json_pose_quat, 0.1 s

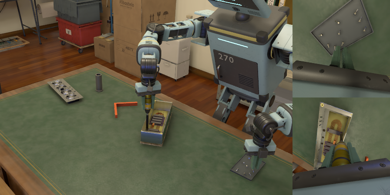R 616 -136 154, 0 0 -100, 89 -46 0, 33. L 497 379 42, 0 -1 -100, -75 66 -1, 8. Base. Camera 1550 775 918, -62 -62 -48, -71 70 2
{"right": {"position": [0.616, -0.136, 0.154], "rotation": [0.001, -0.855, -0.519, 0.002], "gripper": 0.033}, "left": {"position": [0.497, 0.379, 0.042], "rotation": [0.000, 0.413, -0.911, 0.003], "gripper": 0.008}, "base": [0.000, 0.000, 0.000]}

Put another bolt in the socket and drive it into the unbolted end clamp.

{"right": {"position": [0.617, -0.135, 0.155], "gripper": 0.000}, "left": {"gripper": 0.018}}
